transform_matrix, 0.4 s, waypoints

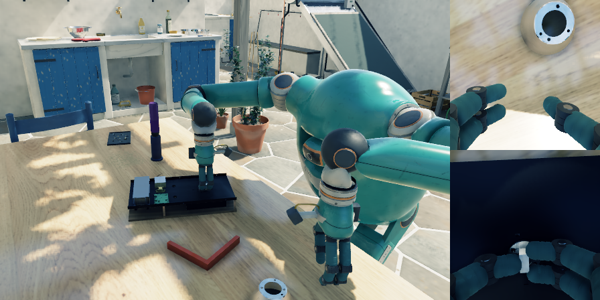R 438 -180 45, 2 2 -100, 34 94 3, 3, tips 0 -11 129, 12 9 130, -12 9 130. L 456 331 132, 0 0 -100, -45 -89 0, 37, tips 0 27 145, 12 -27 147, -12 -27 147. Base. Camera 891 683 590, -48 -78 -39, -86 52 1
right matrix: -0.939 0.344 0.018 0.438 0.345 0.938 0.024 -0.180 -0.009 0.028 -1.000 0.045; gripper: 0.003; thumb: 0.000 -0.011 0.129; index: 0.012 0.009 0.130; middle: -0.012 0.009 0.130
left matrix: 0.891 -0.453 0.001 0.456 -0.453 -0.891 -0.004 0.331 0.003 0.003 -1.000 0.132; gripper: 0.037; thumb: 0.000 0.027 0.145; index: 0.012 -0.027 0.147; middle: -0.012 -0.027 0.147
base: 0.000 0.000 0.000

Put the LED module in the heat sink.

right matrix: -0.940 0.341 0.019 0.438 0.342 0.939 0.024 -0.180 -0.010 0.029 -1.000 0.042; gripper: 0.000; thumb: 0.000 -0.007 0.127; index: 0.012 0.005 0.129; middle: -0.012 0.005 0.128
left matrix: 0.891 -0.453 0.001 0.456 -0.453 -0.891 -0.004 0.331 0.003 0.003 -1.000 0.133
